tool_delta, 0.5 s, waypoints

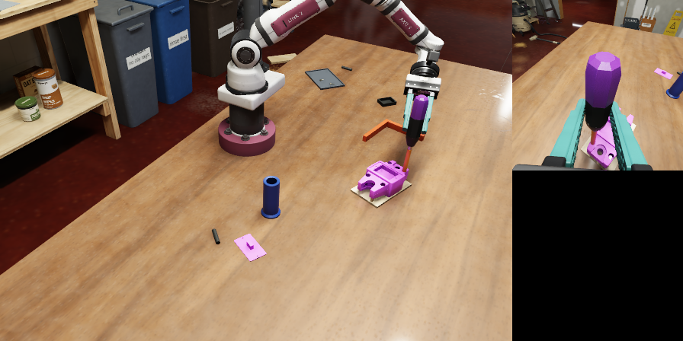R 384 589 943, -27 50 -82, -95 0 31, 32. Camera 1528, 0 61 79, 100 0 0

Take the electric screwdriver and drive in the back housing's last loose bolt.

R493500504500500500468
